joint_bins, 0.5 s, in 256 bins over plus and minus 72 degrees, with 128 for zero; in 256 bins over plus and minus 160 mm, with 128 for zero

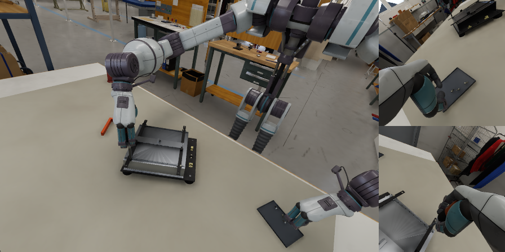R joints 57 40 -49 78 72 -62 -23, 788 -249 195, -2 -1 -100, 71 71 -2, 21, tips 21 35 153, 34 76 154, 9 78 154. L joints 35 69 -59 103 70 -31 -10, 546 360 54, 0 0 -100, -77 63 -1, 2, tips 24 -42 133, 27 -75 135, 9 -54 92. Torso joints 570. Base. Camera 1074 167 652, -68 -42 -60, -61 78 15

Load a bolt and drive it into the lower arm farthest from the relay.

128 128 128 128 128 128 128 15 128 128 128 128 128 128 128 128 128 128 128 128 128 128 128 128 4 128 128 128 128 128 128 128 128 128 128 128 128 128
